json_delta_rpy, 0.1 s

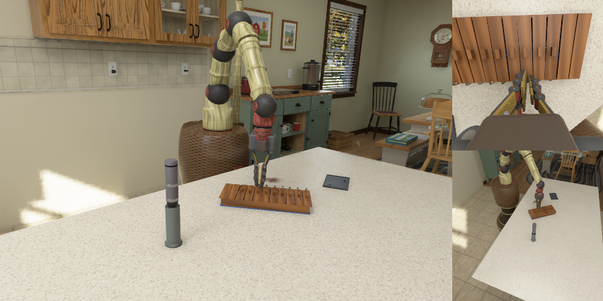R 566 -241 53, -1 -3 -100, -78 -63 2, 5. Base. Camera 1307 -1064 474, -72 64 -27, 66 75 2

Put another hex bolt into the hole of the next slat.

{"arm": {"position": {"x": 0.6, "y": 0.2, "z": -0.5}, "grip": 0.07}}
